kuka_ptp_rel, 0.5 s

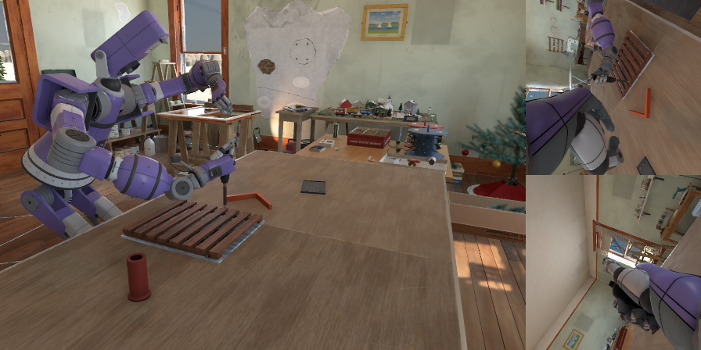R joints 102 57 -97 88 56 47 119, 590 -136 978, -3 94 33, 99 -1 11, 0, tips 66 95 79, 21 34 77, 5 29 63, -11 28 60. L joints 143 66 -88 120 97 -55 -46, 522 159 1042, 64 7 -76, -1 100 9, 2, tips 18 -35 107, 18 -60 108, 6 -44 74, -10 -40 66. Torso joints 323. Base. Camera 903 -1244 1237, -17 94 -29, 98 18 2

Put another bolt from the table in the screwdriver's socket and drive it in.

R: PTP_REL {A1 -0.29, A2 0.23, A3 0.73, A4 0.57, A5 1.11, A6 -0.85, A7 -1.16}
L: GRIP(2.6)
